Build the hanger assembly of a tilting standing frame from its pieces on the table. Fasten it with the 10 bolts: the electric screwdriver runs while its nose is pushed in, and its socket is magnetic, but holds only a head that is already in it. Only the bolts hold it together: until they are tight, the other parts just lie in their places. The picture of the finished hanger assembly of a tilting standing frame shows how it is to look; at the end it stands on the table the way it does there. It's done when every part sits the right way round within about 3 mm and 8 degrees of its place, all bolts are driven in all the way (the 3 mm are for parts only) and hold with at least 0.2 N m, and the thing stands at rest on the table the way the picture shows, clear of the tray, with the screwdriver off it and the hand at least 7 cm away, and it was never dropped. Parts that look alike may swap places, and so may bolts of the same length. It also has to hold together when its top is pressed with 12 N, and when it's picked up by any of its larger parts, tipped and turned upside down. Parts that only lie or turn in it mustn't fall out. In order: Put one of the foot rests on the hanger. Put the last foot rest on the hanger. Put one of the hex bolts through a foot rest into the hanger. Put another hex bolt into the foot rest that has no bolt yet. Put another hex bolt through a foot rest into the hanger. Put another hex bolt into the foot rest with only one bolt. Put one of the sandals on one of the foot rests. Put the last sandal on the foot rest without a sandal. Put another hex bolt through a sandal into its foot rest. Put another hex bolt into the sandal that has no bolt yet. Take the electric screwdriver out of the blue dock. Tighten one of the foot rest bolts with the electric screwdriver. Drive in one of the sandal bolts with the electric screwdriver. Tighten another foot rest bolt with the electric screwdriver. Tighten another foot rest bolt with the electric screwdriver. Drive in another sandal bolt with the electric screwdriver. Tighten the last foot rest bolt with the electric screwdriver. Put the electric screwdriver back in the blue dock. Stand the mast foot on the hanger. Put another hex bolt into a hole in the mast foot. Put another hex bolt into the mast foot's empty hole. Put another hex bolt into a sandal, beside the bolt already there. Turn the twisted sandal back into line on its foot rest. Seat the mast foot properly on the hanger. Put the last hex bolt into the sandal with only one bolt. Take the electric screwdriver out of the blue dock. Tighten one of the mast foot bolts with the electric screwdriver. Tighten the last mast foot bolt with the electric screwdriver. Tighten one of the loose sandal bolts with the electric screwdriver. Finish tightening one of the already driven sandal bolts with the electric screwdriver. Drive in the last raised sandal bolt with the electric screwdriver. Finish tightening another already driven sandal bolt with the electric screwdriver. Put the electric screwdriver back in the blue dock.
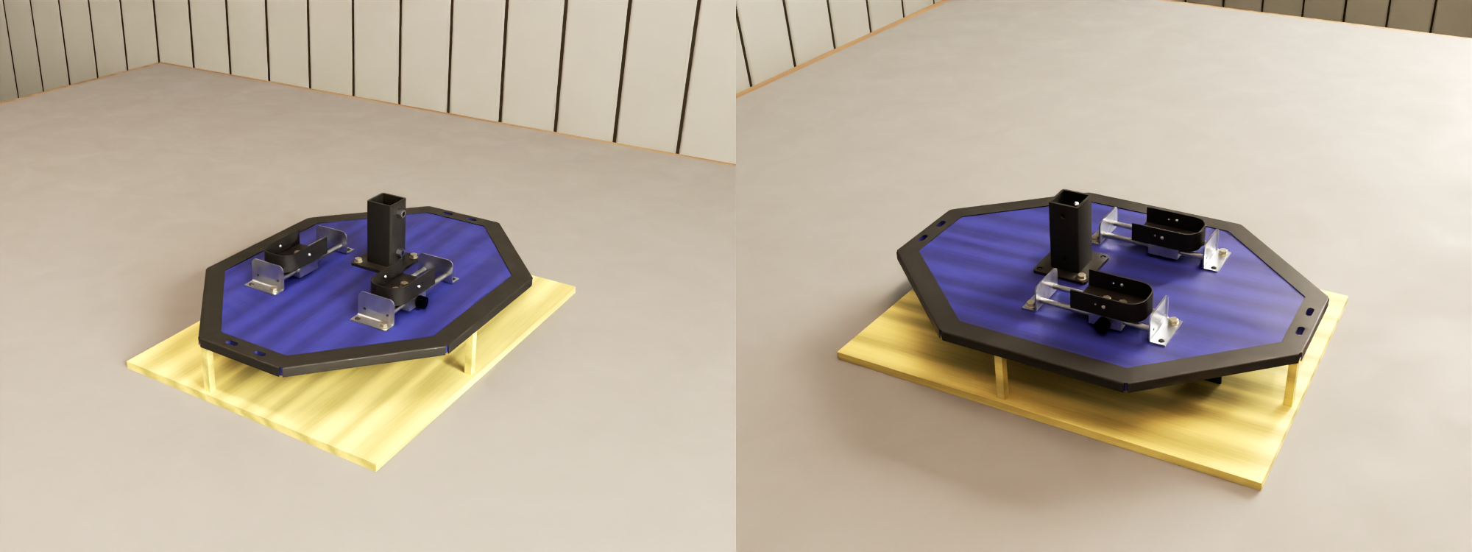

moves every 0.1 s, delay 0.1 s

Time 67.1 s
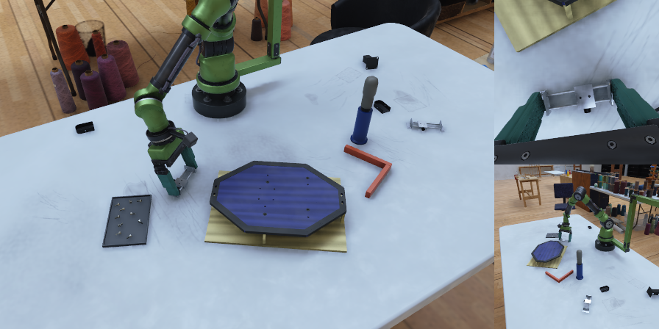C543 R455691440525596491465500406091e486582478

hold
hold
hold
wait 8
R501494500500499500500
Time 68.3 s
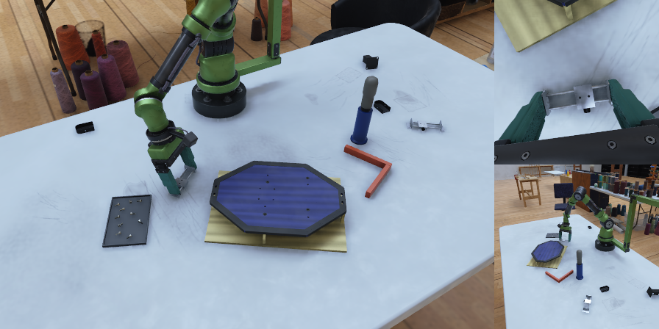C543 R455691440525596491465500406083e486582478

R503484498500497500500
R512476493500490500500
R524472487500481500500
R533473483500474500500
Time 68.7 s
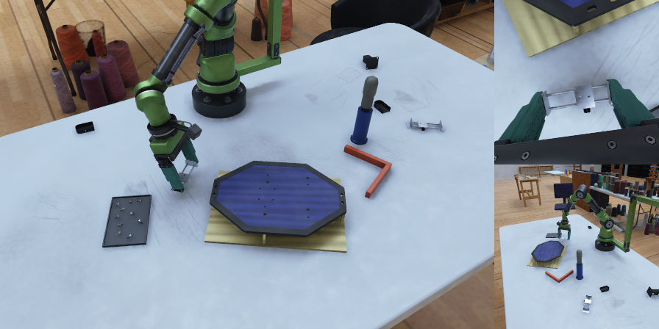C543 R459684438525596493475500403083e487579482

R536475481500470499500
R537477481500470499500
R537479481500470500500
R537482481500470500500
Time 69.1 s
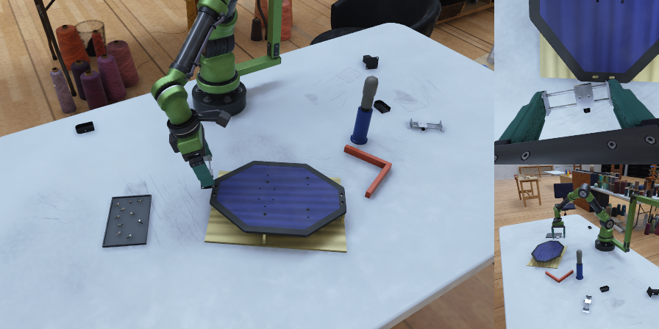C543 R474673430526596505518500402083e490577486

R535485481500470500500
R534489482500470500500
R534492482500470500500
R534497481500470499500e512517484
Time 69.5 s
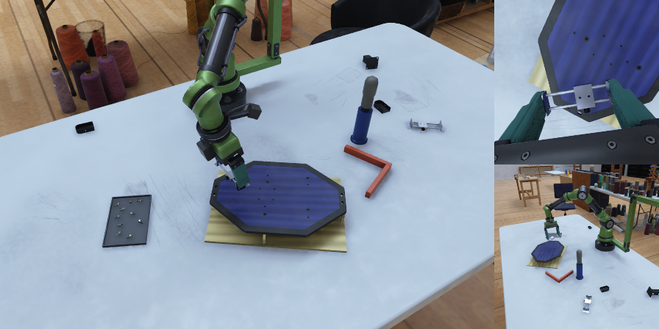C543 R490667423521597516560500420083e493579484

R534501480500470499500
R535505481500470500500
R534506482500470500500
R533508482500471500500
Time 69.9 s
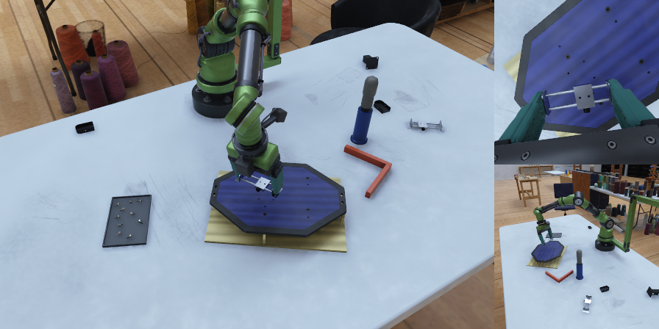C543 R505668415512596524589501454083e498588476

R531510480499472499500
R524514484499478499500
R514519491500487500500
R507516496500495500500
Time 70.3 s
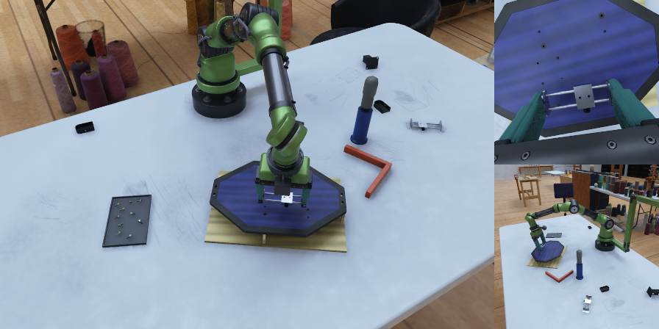C543 R516673408503597526599500489083e502600468

hold
hold
R500500500
hold
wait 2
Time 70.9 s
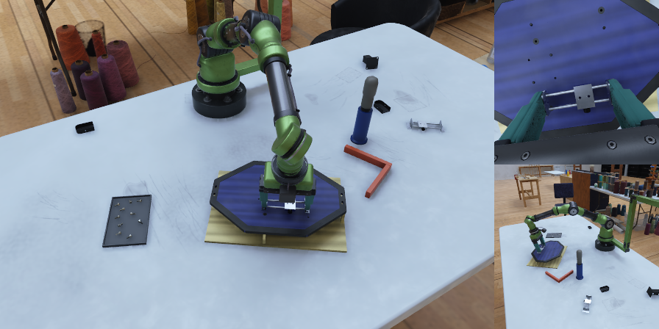C543 R517676407502597526600500491083e503603467

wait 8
R500501499
R502505497
R502507497
R501505498
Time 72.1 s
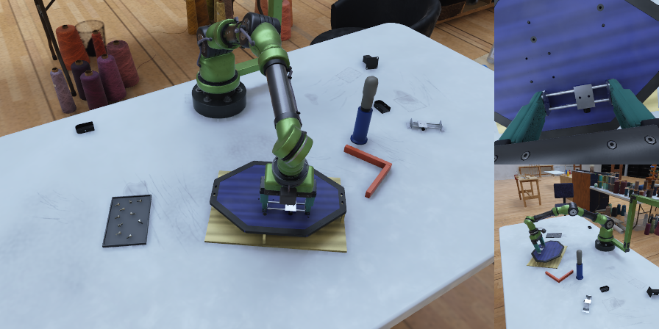C543 R518678406502597526600500491083e503604466

hold
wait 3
R501499500
hold
R501499500
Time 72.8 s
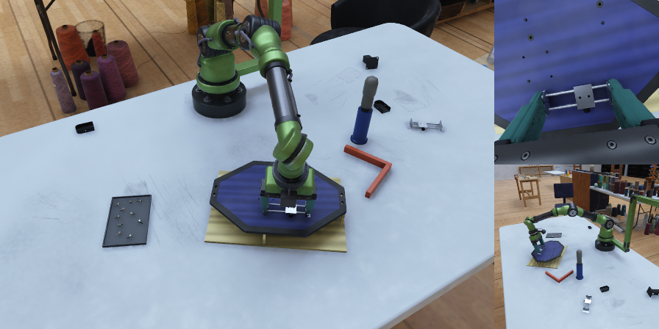C543 R518678406502597526600500491083e503605466

hold
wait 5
R501501500
R501502500
R501502500
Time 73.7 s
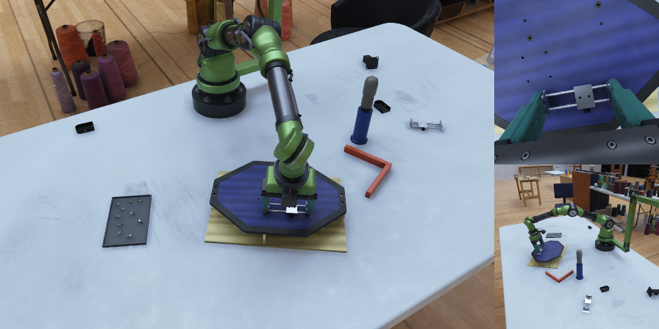C543 R518678406502597526600500491083e503605466

hold
R500501500
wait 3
R500501500500500500514
R500501500500500500509
hold
hold
R500500500
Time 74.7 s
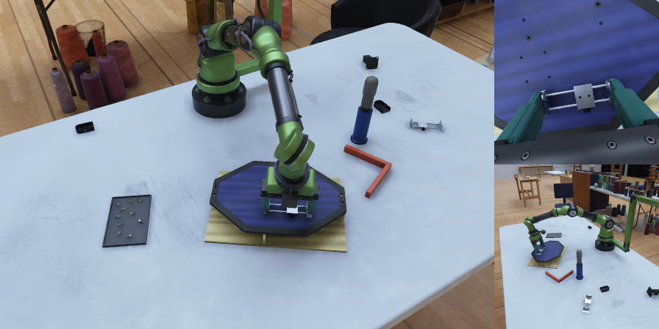C543 R518679406502597526600500491094e503606465

R500492499
R499483497
R499479496
R499480496
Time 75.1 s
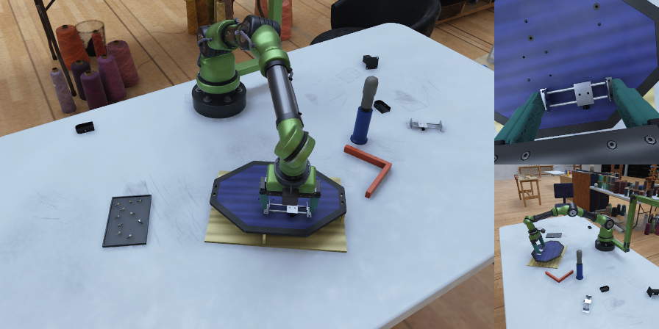C543 R518675405502597526600500491092e503605466

R500486497
hold
hold
hold
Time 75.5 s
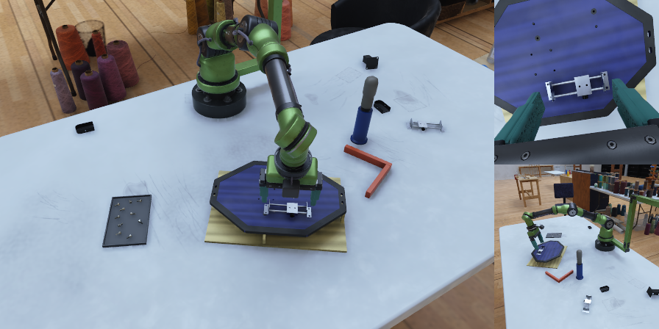C543 R518670404502597526600500491092e502605465

R500500500
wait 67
R500501500
R500506501499500500500
R500512503
R501513503498499500500
R502514503
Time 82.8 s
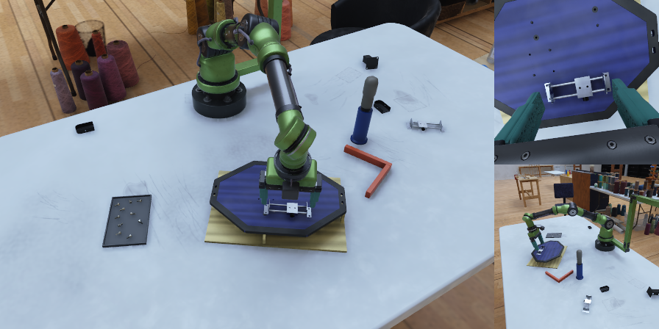C543 R518672405502597525600500491092e502604466

R502514503
R501513502499500500500
R501508501
hold
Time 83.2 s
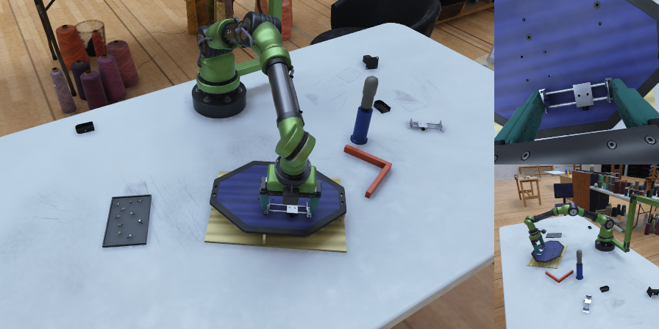C543 R519678406502597523600500492092e503604467

hold
R499500500500500500481
hold
hold
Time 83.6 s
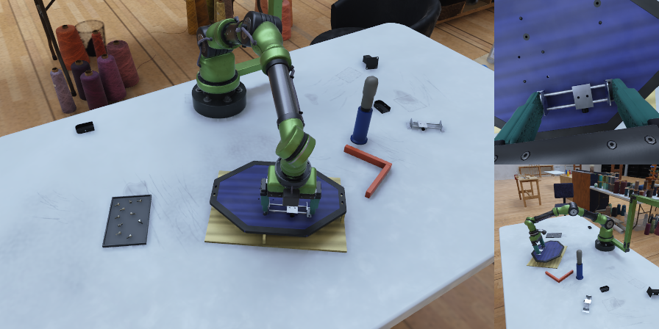C543 R519679406502597523600500492090e504604467

hold
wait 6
R500499500
R499494500501500499500
R498489500503501499500
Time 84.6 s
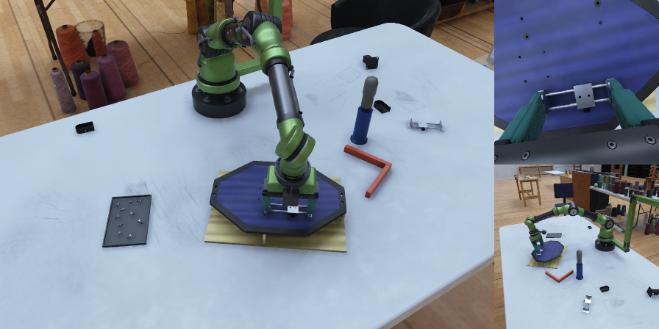C543 R519678406502597523600500492083e504604467

R498491499
hold
R500500500
hold
hold
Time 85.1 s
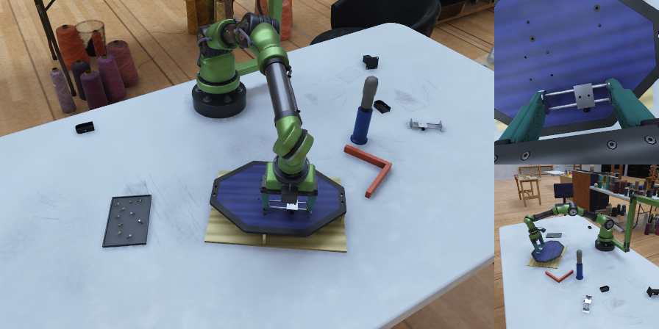C543 R518676406503597526600499491083e502604466

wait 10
R500504500
R500509500
R500508500
hold
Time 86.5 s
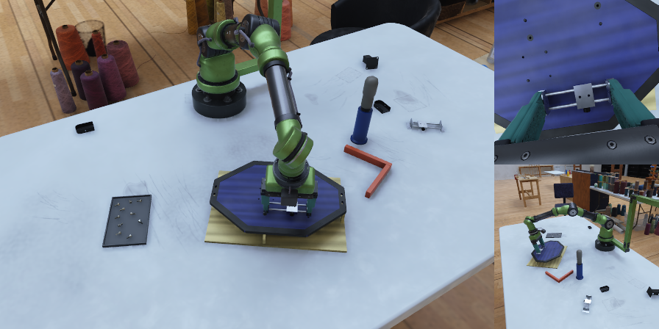C543 R518678406503597526600499491083e503605466

hold
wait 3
R499500500500501500500
hold
hold
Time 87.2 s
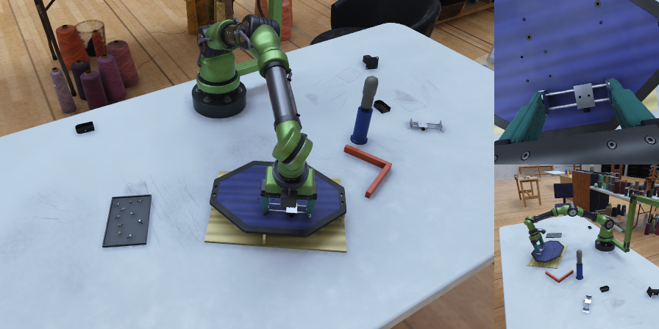C543 R518678406503597525600499490083e503605466

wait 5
R499501499
R499502499
R500502500
hold
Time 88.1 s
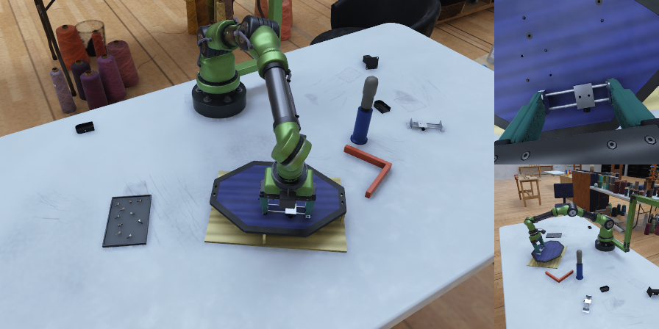C543 R518679406503597526600499490083e502605465

R500501500
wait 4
R500501500500500501514
R500501500500500501509
hold
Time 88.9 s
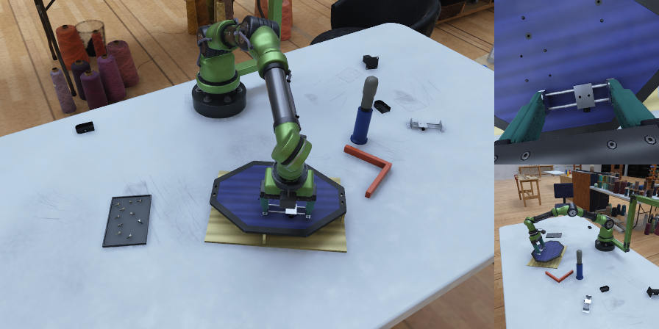C543 R518679406503597526600499490083e502605465

hold
hold
hold
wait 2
R500495499
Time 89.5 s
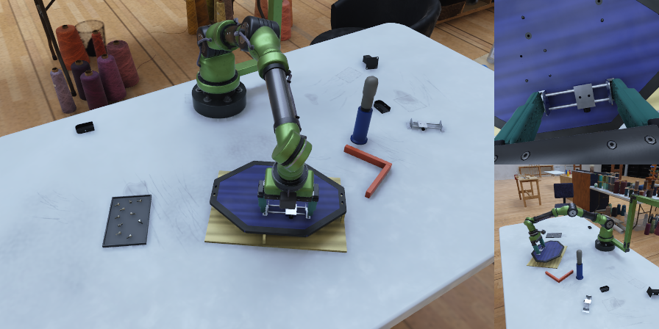C543 R518679406503597526600499490092e502606465

R500487497
R500480496
R499478496
R499482497
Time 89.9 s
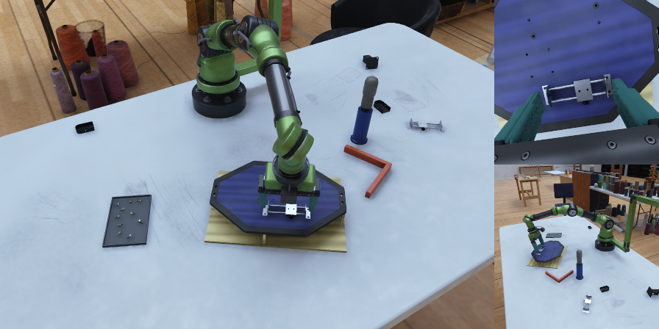C543 R518673404503597526600500490092e502605465

R500491498
hold
hold
hold
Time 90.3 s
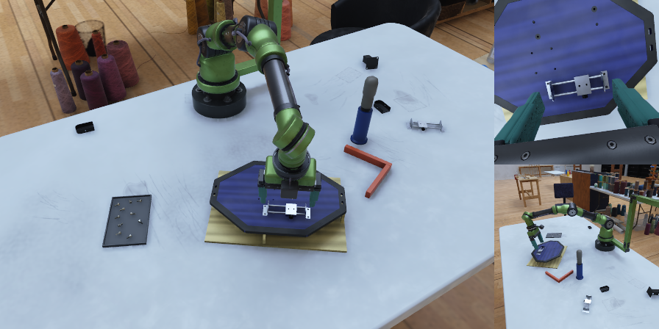C543 R518670404503597526600500490092e501605465

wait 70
R500499500
R500491500
R499480500
R499472500
R500469501
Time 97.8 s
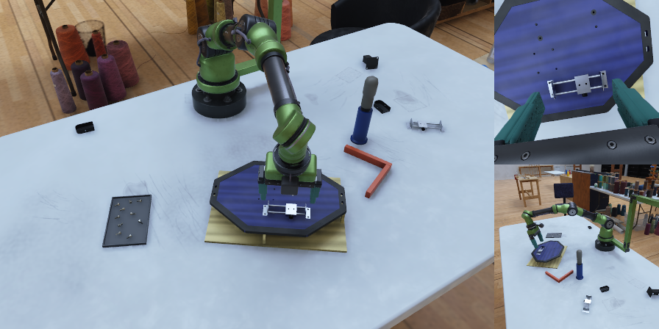C543 R518666404503597525600500490092e501604465

R504468504499499500500
R508468508499496500500
R518472516498492500500
R529477525497488500461
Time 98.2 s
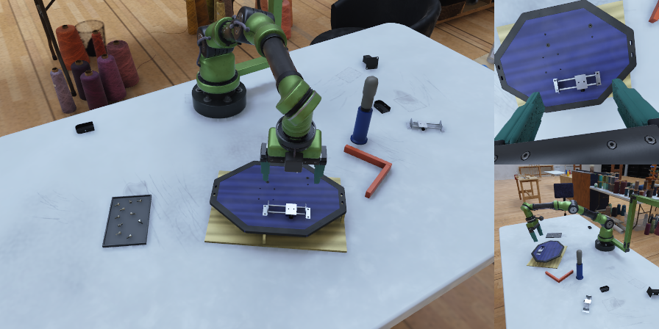C543 R519652406502597524600499493092e500601467

R537484532496485500500
R540490534495483500500
R542493535495482499500
R542494536496482499500e516483532
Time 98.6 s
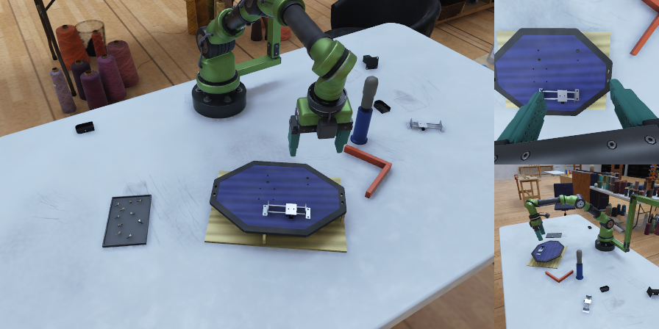C543 R536644420498598517599499517071e508587483

R541494536496483499500
R540495536496483498500
R541496536496483498500
R543497535496483498500
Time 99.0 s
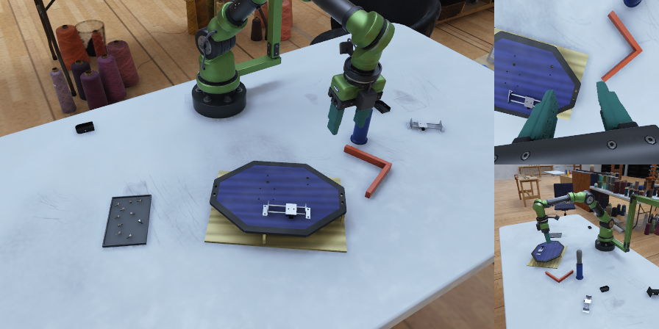C543 R551642434496599511592499539053e512582493

R543498535496483497500
R542499536496482497500
R541500537496482497500
R542501537496483497500
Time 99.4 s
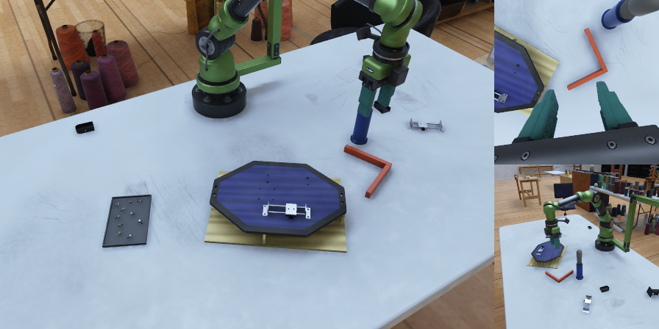C543 R569641449498600504579500562053e516580502

R543502537497483496500
R543503537497483496500
R543504537497483496500
R543505536498483495500
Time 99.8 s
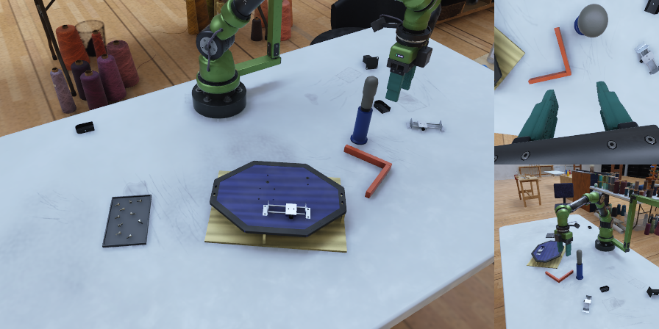C543 R590642467503600498558500582053e522582509

R543506536498482495500
R543508536498482495500
R543509536498483495500
R542511535499483495500
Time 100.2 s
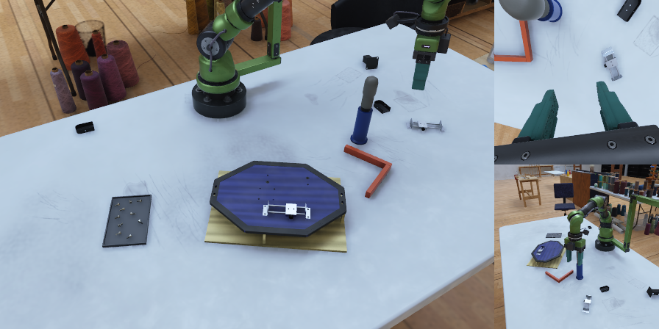C543 R608645483511599497534500594053e530589513

R536517532499485496500
R529524526499488496500
R519529517500493497500
R510532508500497498500
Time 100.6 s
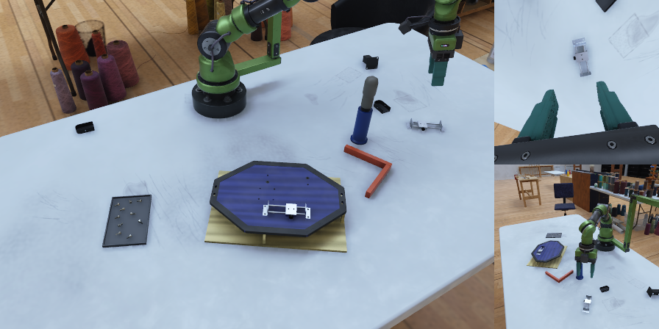C543 R621652495516599498516500599053e537596515

R504532502
R500532500
R499531498500500500500
R499530498
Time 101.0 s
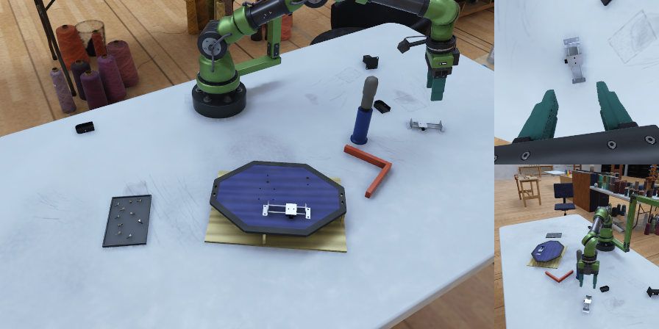C543 R624666497518598498513500599053e539599515

R499527499
R499523499
R500514500
hold
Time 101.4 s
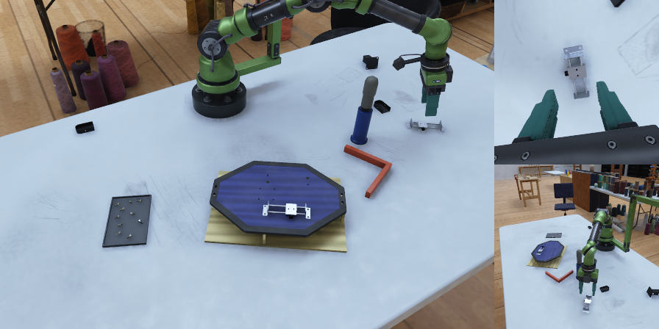C543 R623677496517598498513500599053e540602514

hold
hold
hold
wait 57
R501505500
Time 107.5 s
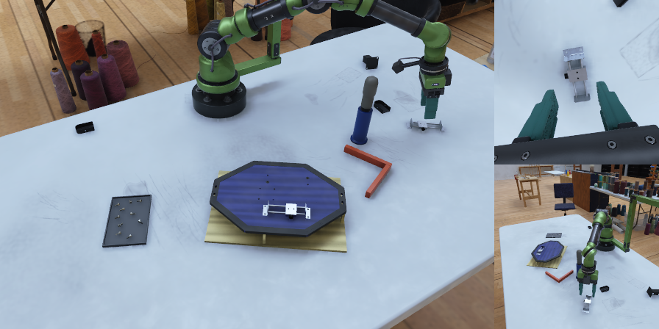C543 R623679496517598498513500599053e540602514

R502515500500501499500
R503521500
R503522499500501499500
R504519499
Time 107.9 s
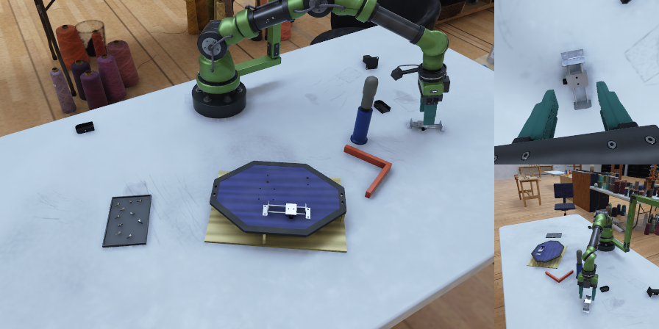C543 R624685496518598498514500599053e541605514

R503517500
R503512500
hold
R500501500
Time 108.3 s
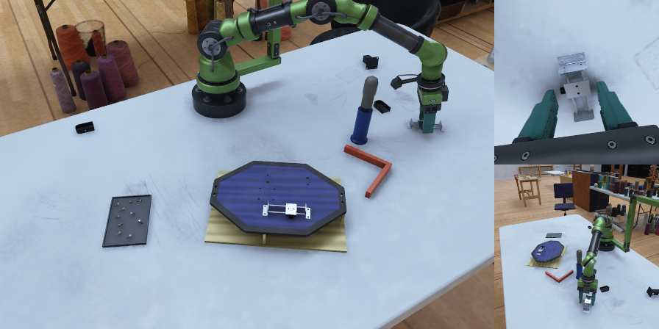C543 R626691496519598498515499599053e543609513

hold
R500500500500500500474
hold
hold
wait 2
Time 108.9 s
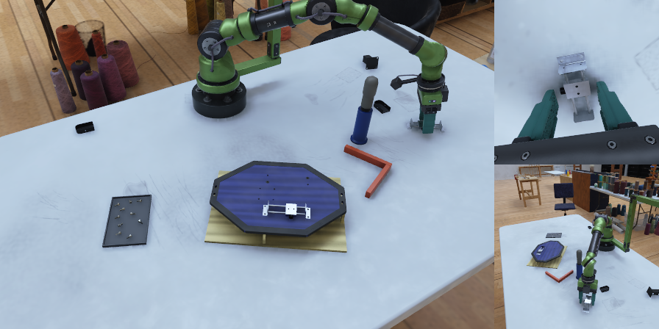C543 R626691496519598498515499599048e543609513

hold
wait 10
R500496500
R499487500500502500500
R496482498500508500500
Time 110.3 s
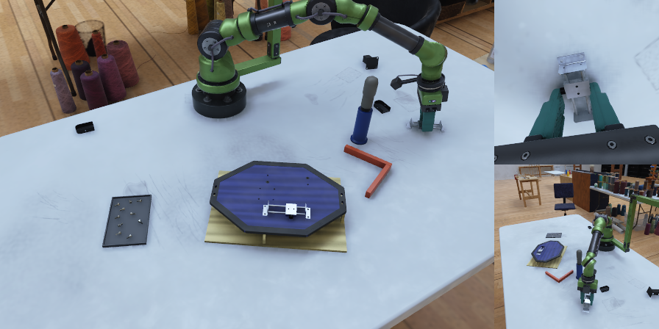C543 R626691496519598498515499599036e543609514

R493486497500517500500
R490492497500523500500e497488514
R489497497500527500500
R489499497500528500500
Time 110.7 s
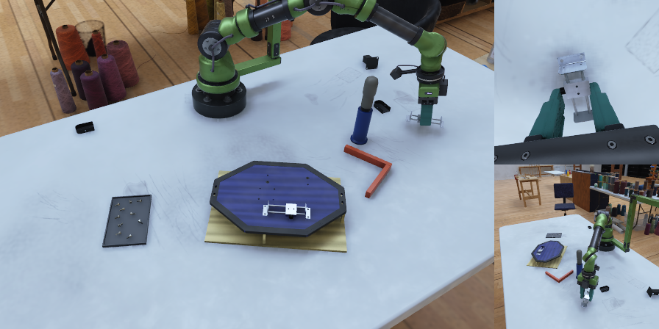C543 R623685495518598494536499593036e541604517

R488500496500528501500
R488501496500528501500e498495505
R488501497500528500500e497495501
R488500496500528500500
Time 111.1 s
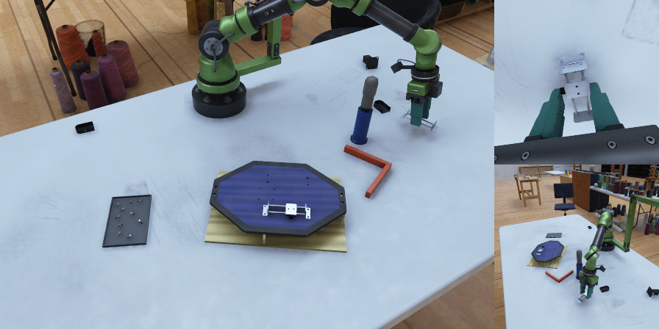C543 R618685494513598487571500570036e541601521

R488500497500528500500e498497500
R488500497500528500500
R488500496500528500500e498498498
R488499497500528500500
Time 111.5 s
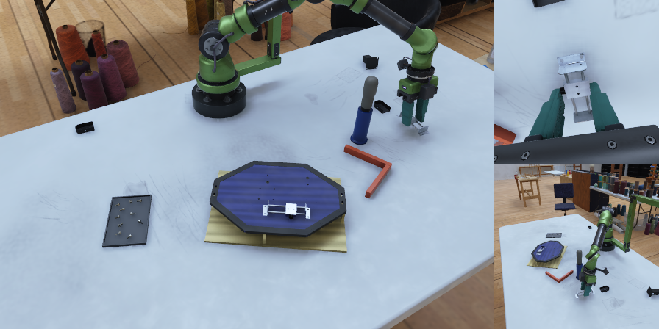C543 R613685492507598483594500535036e540599522

R488499497500528500500e499499499
R488500498501528500500
R487501498501528500500e499499496
R487500498500528500500
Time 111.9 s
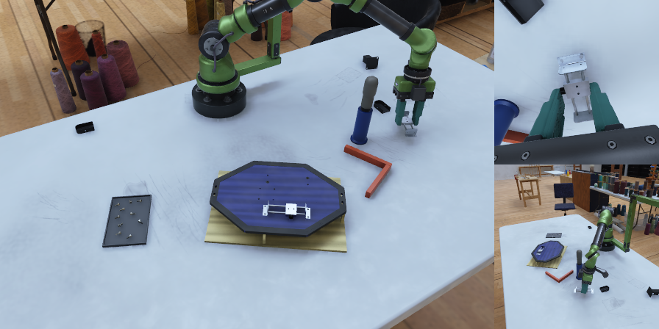C543 R608685491499598482600500494036e539599521

R488500497500528500500
R489501498500528500500e500500499
R488501498500528500500
R488501498500528500500e499499496
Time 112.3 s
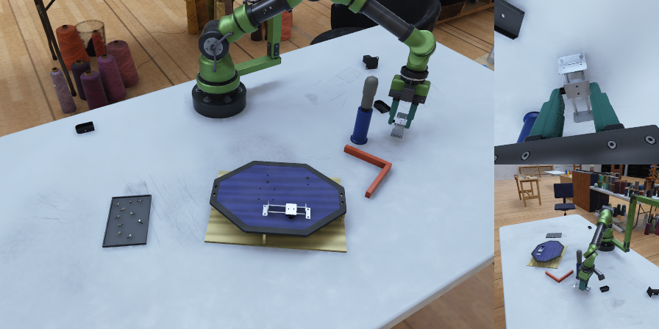C543 R602686490492598484589500454036e539598521

R489503499501527500500
R491507499501522500500
R494513500500513500500
R498514500500506500500
